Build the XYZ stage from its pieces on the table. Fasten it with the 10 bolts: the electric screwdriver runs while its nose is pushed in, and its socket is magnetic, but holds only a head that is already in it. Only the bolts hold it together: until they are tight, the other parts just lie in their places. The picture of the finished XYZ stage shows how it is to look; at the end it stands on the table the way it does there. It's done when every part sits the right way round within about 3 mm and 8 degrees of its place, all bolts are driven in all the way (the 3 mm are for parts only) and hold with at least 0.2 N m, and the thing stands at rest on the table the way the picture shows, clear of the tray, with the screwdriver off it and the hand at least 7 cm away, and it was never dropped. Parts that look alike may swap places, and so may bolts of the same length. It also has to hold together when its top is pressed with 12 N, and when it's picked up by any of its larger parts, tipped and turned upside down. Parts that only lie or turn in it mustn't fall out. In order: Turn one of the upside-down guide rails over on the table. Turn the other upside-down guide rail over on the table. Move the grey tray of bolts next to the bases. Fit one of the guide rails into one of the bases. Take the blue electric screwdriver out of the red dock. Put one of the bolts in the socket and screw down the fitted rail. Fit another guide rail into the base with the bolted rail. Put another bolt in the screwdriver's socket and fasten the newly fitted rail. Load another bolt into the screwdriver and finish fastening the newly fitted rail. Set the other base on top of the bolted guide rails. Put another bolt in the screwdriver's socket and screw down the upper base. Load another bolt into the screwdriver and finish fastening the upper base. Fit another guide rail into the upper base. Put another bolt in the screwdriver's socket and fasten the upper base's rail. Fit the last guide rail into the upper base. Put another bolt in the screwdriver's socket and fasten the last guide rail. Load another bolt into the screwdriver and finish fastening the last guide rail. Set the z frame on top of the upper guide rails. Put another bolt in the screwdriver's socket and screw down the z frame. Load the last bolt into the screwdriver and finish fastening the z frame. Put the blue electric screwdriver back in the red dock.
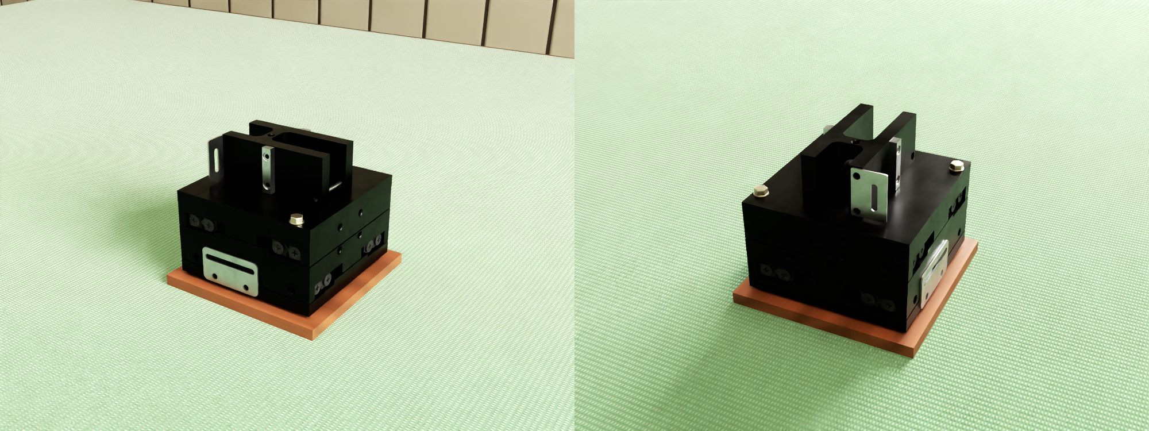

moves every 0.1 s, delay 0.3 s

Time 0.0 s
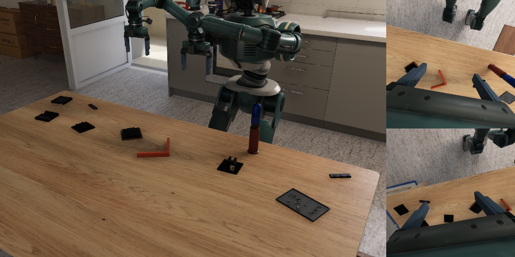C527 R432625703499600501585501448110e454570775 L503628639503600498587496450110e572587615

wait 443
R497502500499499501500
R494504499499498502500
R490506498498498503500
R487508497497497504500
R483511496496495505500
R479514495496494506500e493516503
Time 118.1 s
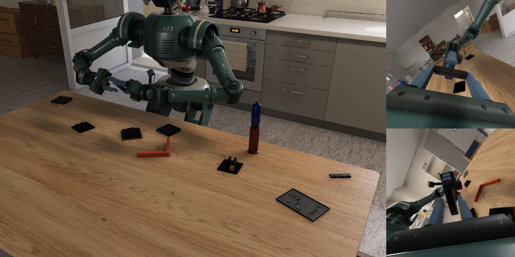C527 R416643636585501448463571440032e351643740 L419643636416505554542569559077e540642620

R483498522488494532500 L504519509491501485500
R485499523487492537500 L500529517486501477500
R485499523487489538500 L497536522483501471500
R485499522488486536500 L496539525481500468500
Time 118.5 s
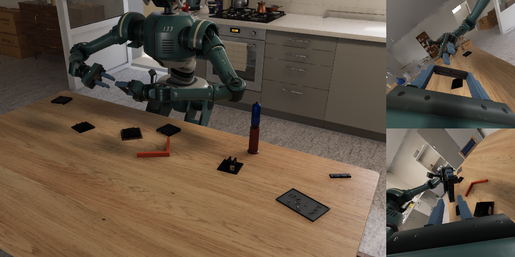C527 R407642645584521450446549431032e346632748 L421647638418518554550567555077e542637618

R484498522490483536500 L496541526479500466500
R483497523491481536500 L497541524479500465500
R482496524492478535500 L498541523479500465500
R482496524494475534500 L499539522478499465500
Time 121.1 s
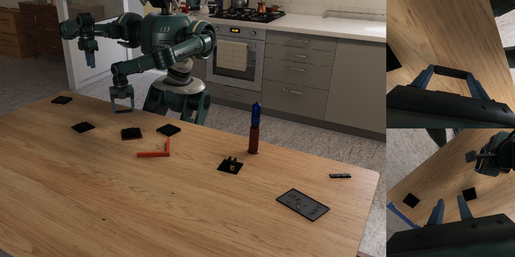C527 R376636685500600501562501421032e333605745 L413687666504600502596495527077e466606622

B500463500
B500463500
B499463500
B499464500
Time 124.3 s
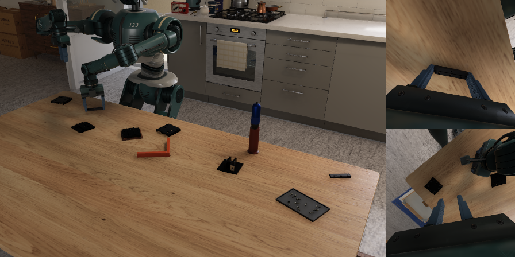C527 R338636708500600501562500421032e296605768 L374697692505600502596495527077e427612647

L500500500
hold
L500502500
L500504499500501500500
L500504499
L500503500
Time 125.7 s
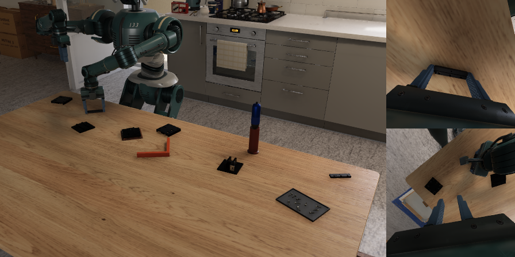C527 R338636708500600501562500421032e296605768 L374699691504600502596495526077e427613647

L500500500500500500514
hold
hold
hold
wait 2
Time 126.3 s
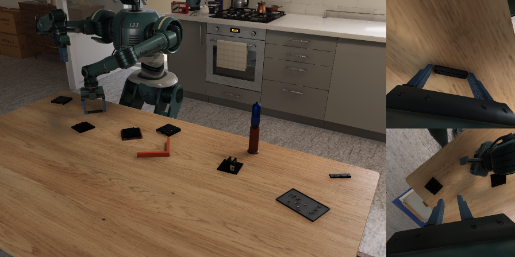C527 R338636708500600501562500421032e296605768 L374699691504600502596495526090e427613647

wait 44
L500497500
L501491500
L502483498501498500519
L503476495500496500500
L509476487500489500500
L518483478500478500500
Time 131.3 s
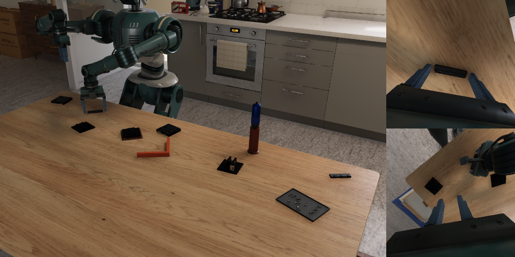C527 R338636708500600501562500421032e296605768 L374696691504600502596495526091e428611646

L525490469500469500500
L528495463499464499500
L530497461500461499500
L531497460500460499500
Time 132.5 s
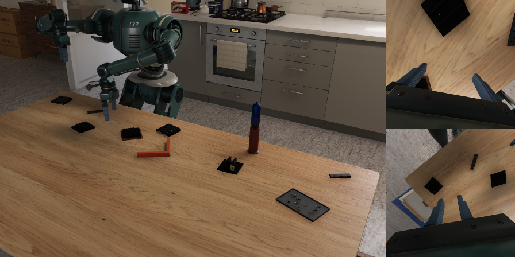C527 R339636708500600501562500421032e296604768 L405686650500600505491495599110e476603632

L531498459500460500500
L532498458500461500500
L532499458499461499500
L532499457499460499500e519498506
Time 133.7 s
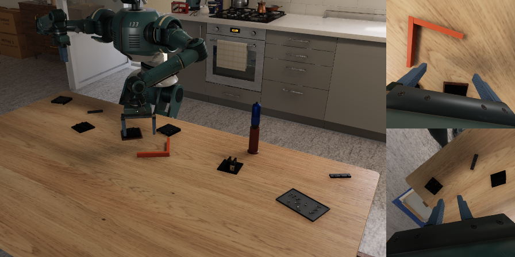C527 R338636708500600501562500421032e296604769 L446683596496600499404496472110e504604639

L510499486499487500500
hold
hold
hold
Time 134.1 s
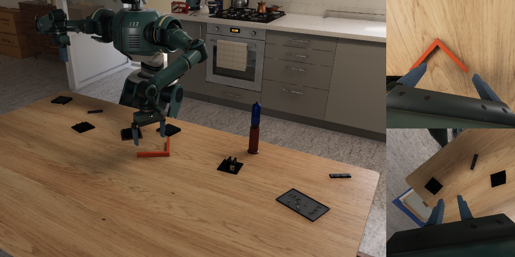C527 R339636708500600501562500421032e296604769 L455683584497600498422496438110e503605639

hold
hold
B500501500
B500503500
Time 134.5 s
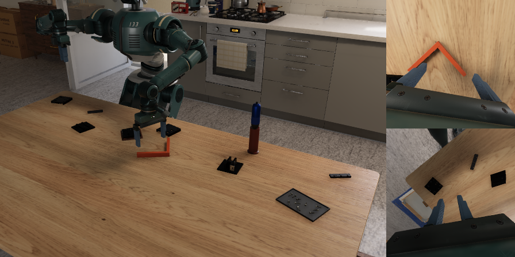C527 R338636708500600501562500421032e296604768 L456683583497600497424496435110e503605639

B500506500
B500508500
B500510500
B500512500
B500515500
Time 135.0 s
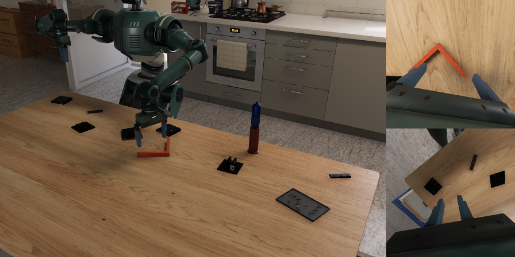C527 R340636707500600501562500421032e298604767 L458683582497600497424496435110e505605638

B501517500
B501519500
B500521500
B500523500
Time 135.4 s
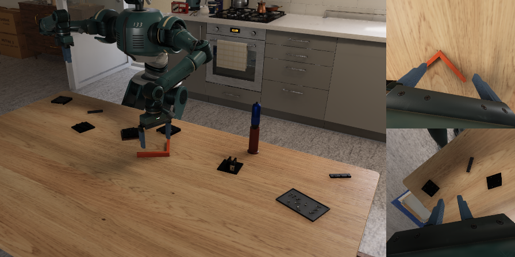C527 R345636704500600501562500421032e303604764 L463683579497600497424496435110e510605634

B500525500
B501527500
B501528500
B500530500
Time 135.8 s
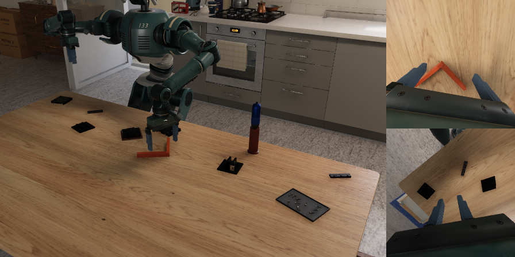C527 R352636700500600501562500421032e309604761 L470683574497600497424496435110e515605631

B500532500
B500533500
B501534500
B501536499
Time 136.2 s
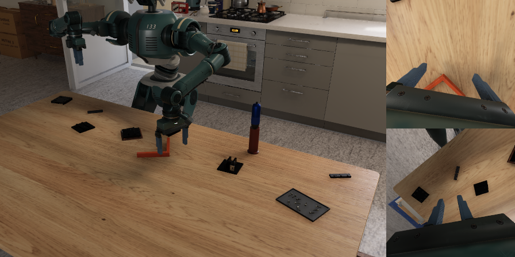C527 R363636693500600501562500421032e319604754 L480683568497600497424496435110e526605624

B501537499
B500538500
B500539500
B500540500
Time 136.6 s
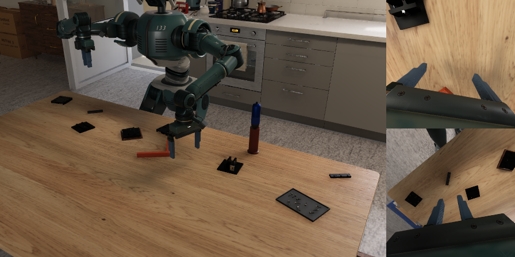C527 R377636684500600501562500421032e335604744 L494683558497600497424496435110e541605614

B501540500
B501541500
B501541500
B500541500
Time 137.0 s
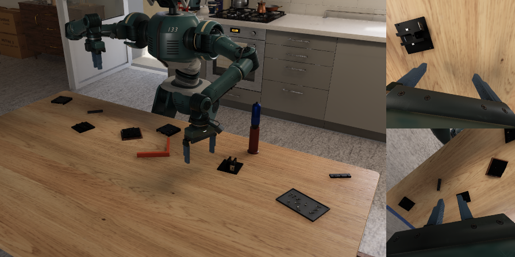C527 R391636675500600501562500421032e349604735 L509683550497600497424496435110e555605605

B500541500
L500500500 B501542500
B501542500
B501541500
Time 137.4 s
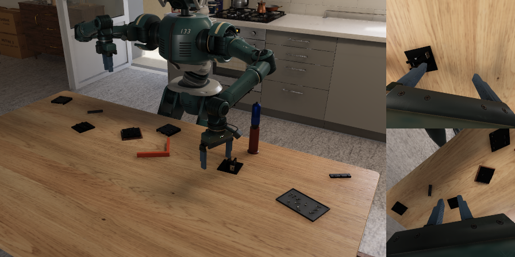C527 R406636666500600501562500421032e364604726 L524683540497600497424496435110e570605596

B500540500
B501540500
B501539500
B501539500
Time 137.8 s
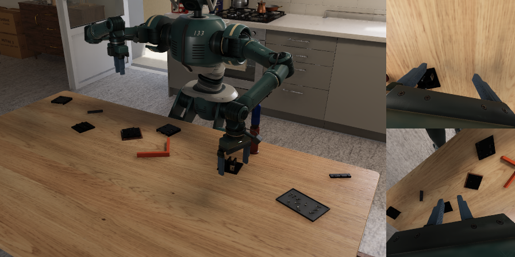C527 R421636657500600501562500421032e379604717 L538683531497600497424496435110e585605586

B500538500
B500537499
B500535499
B501534500
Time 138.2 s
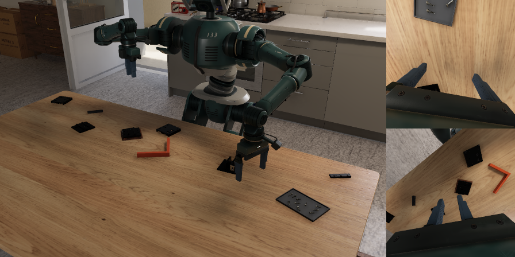C527 R435636648500600501562501421032e393604708 L552683522497600497424496435110e599605578

B501533500
B501532500
B500530500
B500528500
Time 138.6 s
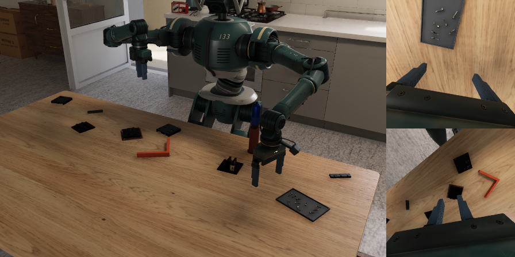C527 R446636641500600501562500421032e402604702 L563683515497600497424496435110e608605572

B500526500
B500525500
B500523500
B501521500
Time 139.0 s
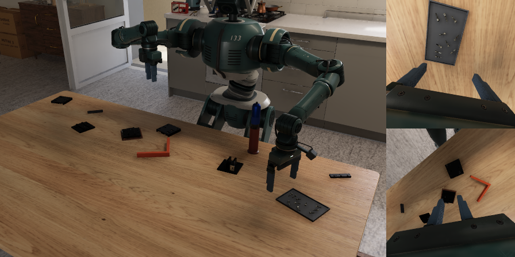C527 R457636633500600501562501421032e416604694 L575683508497600497424496435110e621605563

B501518500
B500516500
B500514500
B500512500
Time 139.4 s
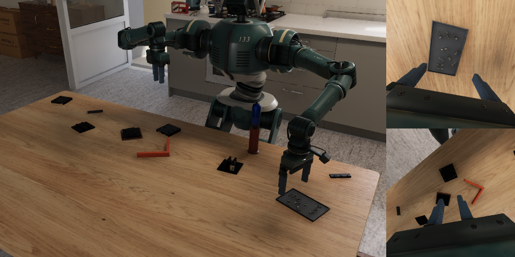C527 R465636628500600501562501421032e423604689 L582683503497600497424496435110e629605558

B500510500
B500508500
B500506500
hold
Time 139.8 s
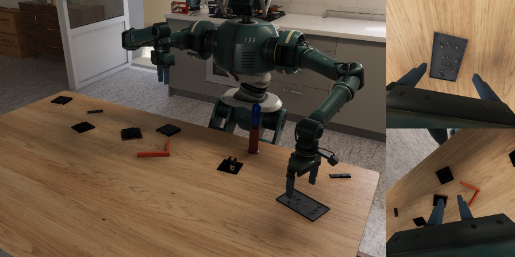C527 R469636626500600501562501421032e427604686 L587683500497600497424496435110e633605556

hold
hold
hold
hold
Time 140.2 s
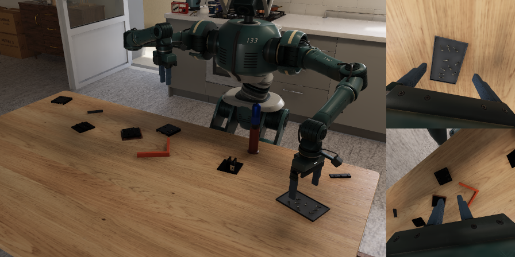C527 R471636625500600501562501421032e429604685 L588683499497600497424496435110e635605555

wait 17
L500502501
L501506502
L502510503
L503512504
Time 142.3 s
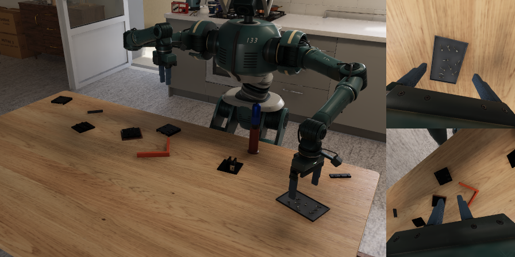C527 R471636625500600501562500421032e429604685 L588683499497600497424496435110e635605555

L502512504
L502511503
L501508502500499500500
L501503501
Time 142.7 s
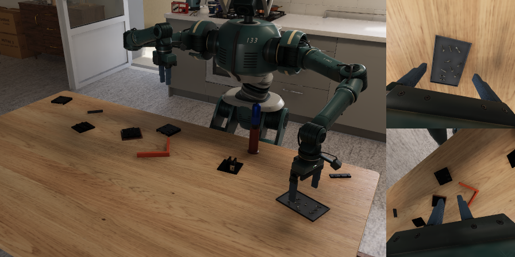C527 R471636625500600501562500421032e429604685 L589687500497600497424496435110e635606555

hold
hold
hold
hold
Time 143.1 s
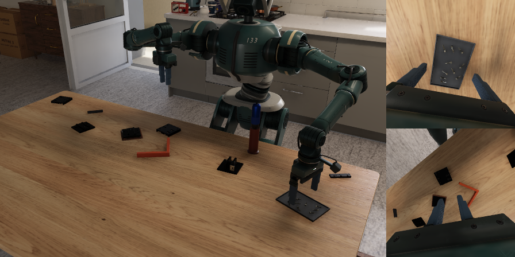C527 R471636625500600501562500421032e429604685 L590690501497600497425496434110e636607555

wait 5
L500501500
L500504500
L500507500
L501512500
L501516500
L500515500
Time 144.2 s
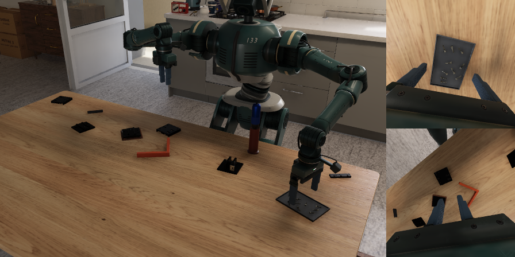C527 R471636625500600501562500421032e429604685 L590690501497600497425496434110e636607555

L500512500
L500508500
L500504500
L500502501
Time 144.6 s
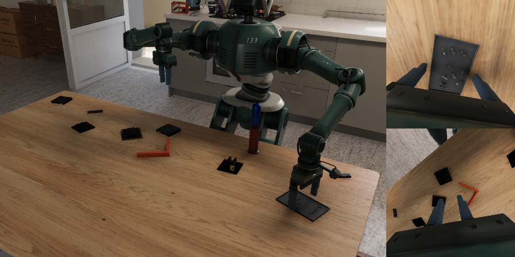C527 R471636625500600501562500421032e429604685 L590697501497600497425496434110e634610555

hold
L501500500500500500460
L501500500500500500460
L500500500500500500460
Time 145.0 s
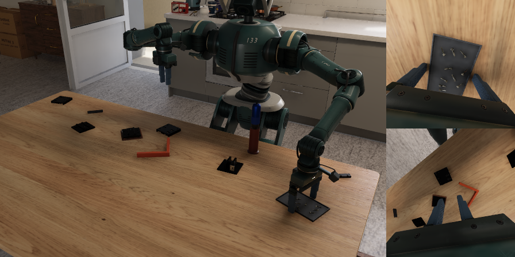C527 R471636625500600501562500421032e429604685 L590698501497600497425496434110e634611555

L500500500500500500460
L500500500500500500490
L500500500500500500490
L500500500500500500490
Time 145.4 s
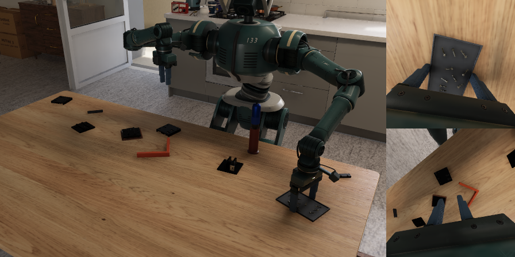C527 R471636625500600501562500421032e429604685 L590698501497600497425496434096e634611555

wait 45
R497500502 L500495500
R494500506 L500489500
R488500510 L499477500
R483500513500501500500 L498464501
R484500512 L494464506500503500500
R488499509 L487471513500506500500
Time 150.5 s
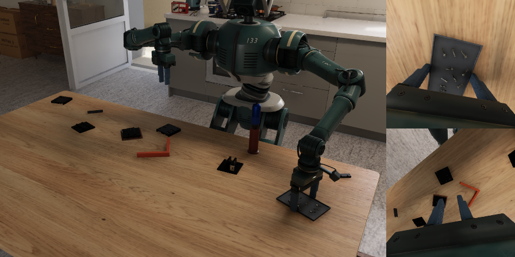C527 R469636626500600501562501421032e429604687 L590697502497600498425497434096e634610555

R493500505 L476482522500511500500
L469491530500515500500e497494498
L465496535500518500500
L464496536500519501500
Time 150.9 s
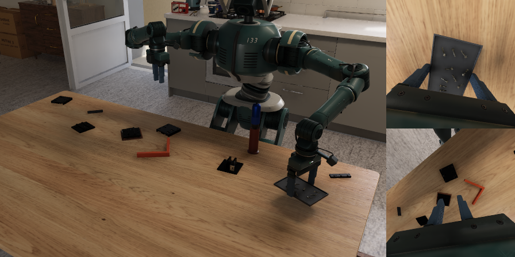C527 R463636630500600501561501421032e430604696 L585684507497600498419496441096e638605556

L463496537500519501500
L463497538501519500500e482497493
L463498539500519500500
L463498539500519500500
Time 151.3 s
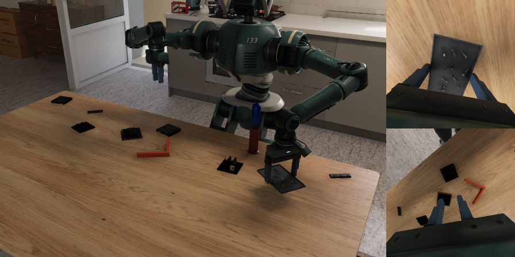C527 R463636631500600501561501421032e430604696 L569683522496600498406496465096e634604554

L464498539500518500500
L463497538501518500500e470498492
L465497538500519500500
L465497539500519500500
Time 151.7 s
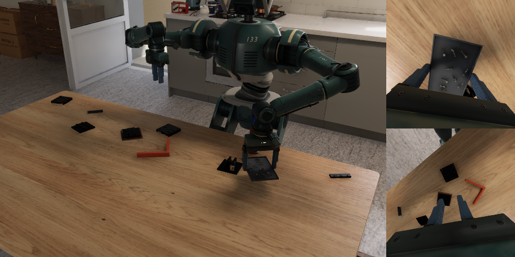C527 R463636631500600501561501421032e430604696 L553684538496600499400496492096e624604551

L466497538500519500500
L465497538501519500500e462500498
Re500500498 L465496537500518501500
L464496538500518501500
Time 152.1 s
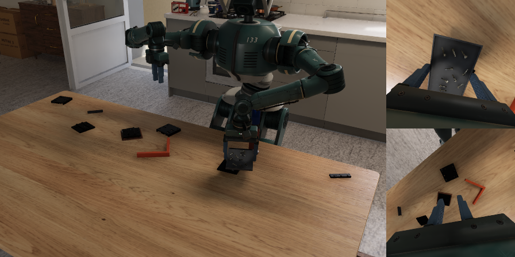C527 R463636631500600501561501421032e430604696 L538684555497600500402497520096e610604549

L464497538500519500500
L463497538500519500500e454501508
L464497537500518500500
L466496536500518500500
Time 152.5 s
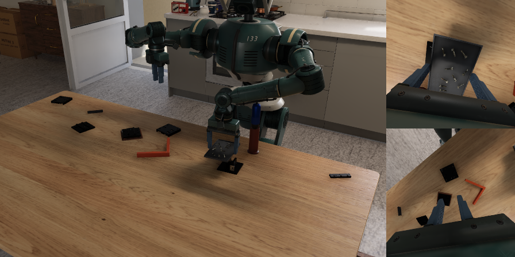C527 R463636631500600501561501421032e430604696 L523684571497600501411497546096e592605549

L465496536500519501500
L464497538500519501500
L465497537500518500500
L466496536500517500500
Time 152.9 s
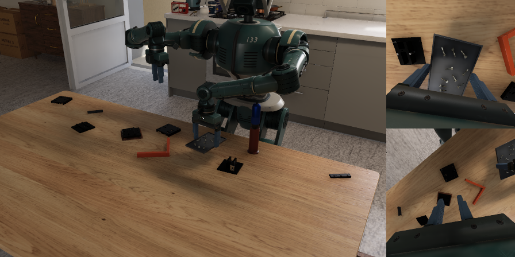C527 R463636631500600501561501421032e430604696 L510683584498600502425497566096e578606553

L473496528500513501500
L482497519501509501500
R501499500 L492498509500505500500
L498497503
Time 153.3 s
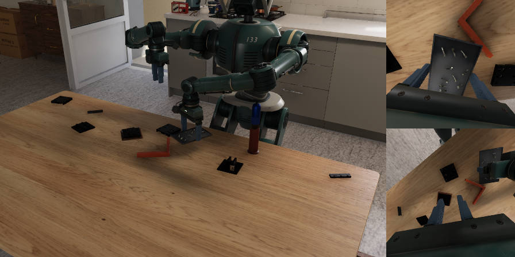C527 R463636631500600501561501421032e430604696 L495683600498600503445497584096e560608562

L500497500500500500500
hold
hold
L500497500
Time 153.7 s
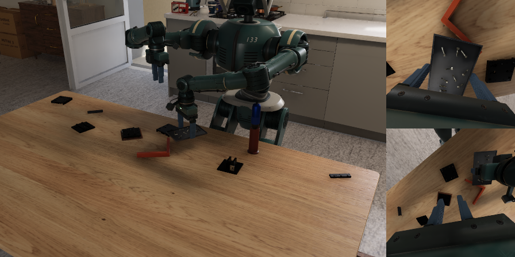C527 R463636631500600501561501421032e430604696 L492683604498600503451497587096e555609566

hold
B500498500
B500494500
B500491500
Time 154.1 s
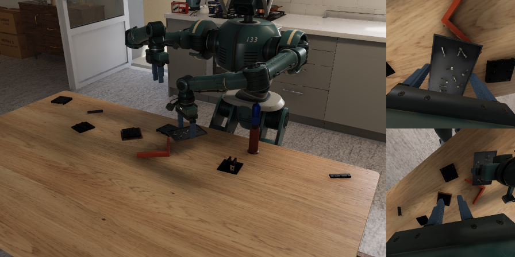C527 R463636631500600501561501421032e430604696 L492683603498600503450496587096e555609566

B499488500
B499485500
B499481500
B499479500
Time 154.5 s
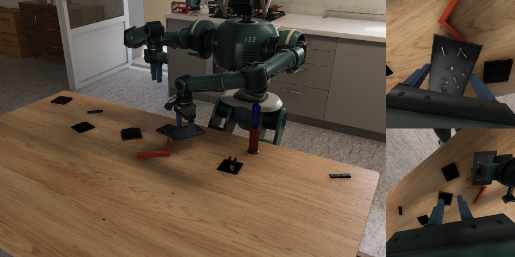C527 R460636632500600501561501421032e427604698 L489683605498600503450496587096e552609568

B499476499
B499473499
B499471500
B499469500
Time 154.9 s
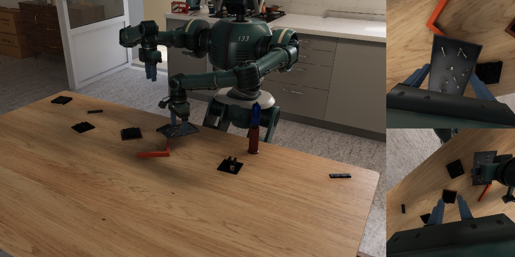C527 R454636637500600501561501421032e422604701 L483683610498600503450496587096e547609572

B499467500
B499465500
B499464500
B499462499
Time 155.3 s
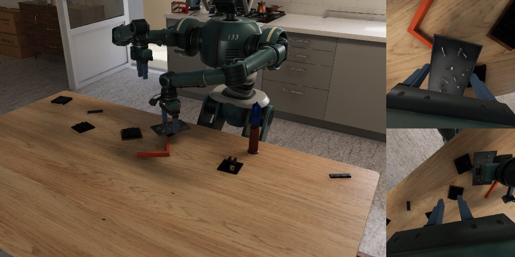C527 R442636645500600501561501421032e409604710 L471683618498600503451496587096e534609580

B498461499
B498461500
B498460500
B499459500
